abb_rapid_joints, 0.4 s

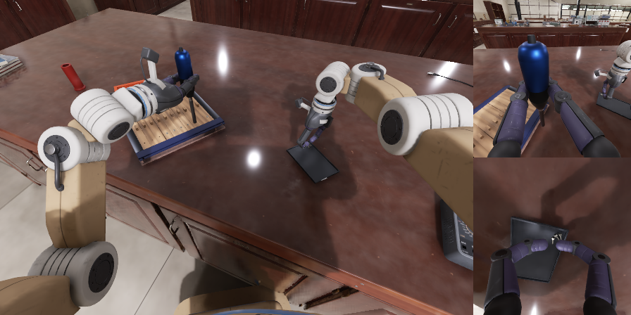R joints 73 11 -4 14 -54 -81 105, 553 -319 19, 0 0 -100, 50 -87 0, 12, tips 0 -15 130, 0 14 131. L joints 36 -9 -5 100 -47 -50 120, 583 20 265, 77 -61 -20, -61 -79 5, 14, tips 0 -8 150, 0 -39 157. Torso joints 430. Base. Head -8 50. Camera 106 -12 534, 63 -9 -77, -14 -99 0
T_ROB_R: MoveAbsJ [72.9,10.6,-3.7,14.2,-54.2,-81.2,105.1], vmax, fine, tool0;
T_ROB_R: g_MoveTo 11.8;
T_ROB_R: Set_thumb [0.0,-14.6,130.1];
T_ROB_R: Set_index [0.0,13.8,130.5];
T_ROB_L: MoveAbsJ [35.8,-9.1,-4.6,100.5,-46.9,-50.3,120.4], vmax, fine, tool0;
T_ROB_L: g_MoveTo 13.8;
T_ROB_L: Set_thumb [0.0,-8.2,150.3];
T_ROB_L: Set_index [0.0,-38.6,156.7];
Set_torso [429.9];
Set_base [0.0,0.0,0.0];
Set_head [-8.1,50.1];

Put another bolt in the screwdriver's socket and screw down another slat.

T_ROB_R: MoveAbsJ [72.5,10.6,-3.8,14.7,-54.5,-81.1,105.4], vmax, fine, tool0;
T_ROB_R: Set_thumb [0.0,-15.0,130.1];
T_ROB_R: Set_index [0.0,13.7,130.6];
T_ROB_L: MoveAbsJ [35.8,-9.0,-4.7,100.5,-46.9,-50.3,120.4], vmax, fine, tool0;
T_ROB_L: g_MoveTo 0.3;
T_ROB_L: Set_thumb [4.0,-58.0,108.3];
T_ROB_L: Set_index [-3.0,26.5,138.3];
Set_base [-0.2,-0.2,0.0];
Set_head [-8.0,50.1];
